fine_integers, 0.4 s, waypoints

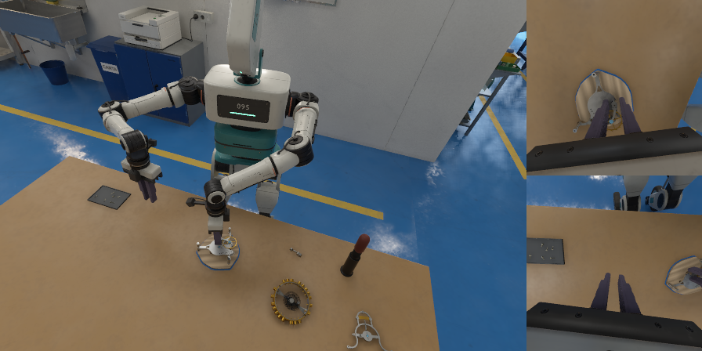R 440 -291 154, 0 0 -100, 28 96 0, 19. L 500 -20 48, -1 1 -100, -98 -19 1, 25. Base. Camera 1089 166 954, -73 -5 -68, -13 99 7
44032,-29063,15371,4387,31108,11,1873,49984,-1953,4770,-24249,19967,138,2501,0,0,0

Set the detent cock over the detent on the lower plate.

44039,-29063,15380,4377,31126,148,1873,49996,-1958,5020,-24350,19927,48,2667,0,1,1
